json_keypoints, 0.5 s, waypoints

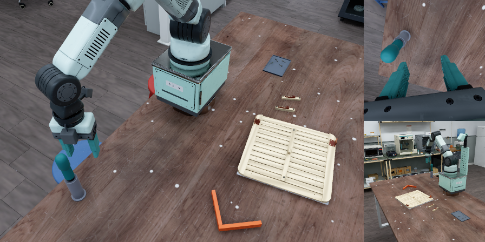R -3 -568 263, 2 -2 -100, 86 51 0, 59. Camera 485 -836 903, -37 57 -73, 84 54 0
{"arm": {"points": [-4.6, -565.1, 382.8, -36.7, -587.9, 262.7, 31.5, -547.6, 263.0]}}

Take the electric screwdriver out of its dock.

{"arm": {"points": [-77.4, -597.0, 363.7, -112.1, -617.1, 243.9, -43.6, -577.2, 243.5]}}
